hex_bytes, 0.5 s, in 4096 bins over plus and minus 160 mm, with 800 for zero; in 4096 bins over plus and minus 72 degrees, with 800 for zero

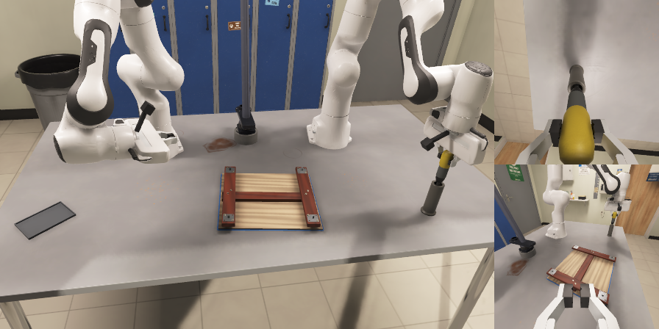R -200 526 925, 87 14 47, 48 0 -88, 8. L 614 605 976, 1 100 0, -33 0 95, 34. Camera 1576, 1 55 84, 100 -2 0

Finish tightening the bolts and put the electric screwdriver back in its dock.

800801801800800800E2D7FD8078D2800800800FF0
